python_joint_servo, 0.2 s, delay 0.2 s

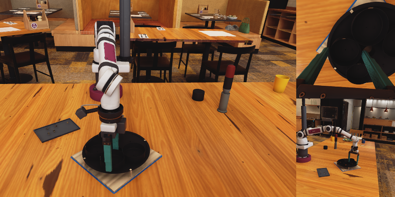R joints -4 68 45 -23 81 -96, 555 40 54, -1 1 -100, -98 21 1, 80. Camera 1101 59 519, -89 13 -44, 13 99 4
arm.servo_j([-0.071, 1.178, 0.788, -0.400, 1.407, -1.683])
arm.gripper.move(0.080)

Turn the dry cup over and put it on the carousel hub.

arm.servo_j([-0.114, 1.026, 0.978, -0.339, 1.426, -1.497])
arm.gripper.move(0.069)
